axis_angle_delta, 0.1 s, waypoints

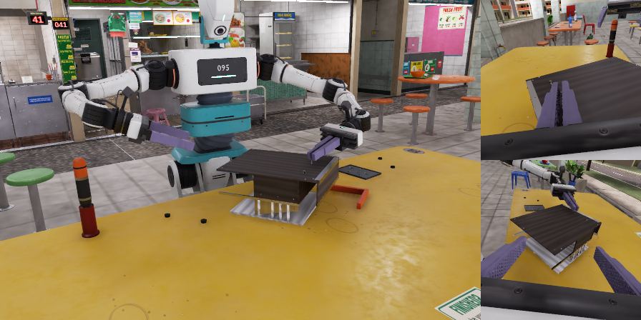R 488 -264 238, 20 91 -36, 98 -21 0, 128. L 622 83 173, 27 -93 -24, -95 -30 7, 6. Base. Camera 1543 -577 500, -87 40 -29, 42 91 -4

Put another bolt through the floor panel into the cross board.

right position: 0.0 0.0 0.0; rotation: -0.68 -0.74 0.03 0.4
left position: -0.1 -0.1 -0.4; rotation: 0.40 -0.74 0.54 0.1; gripper: 0.0
base: 0.0 0.0 0.0
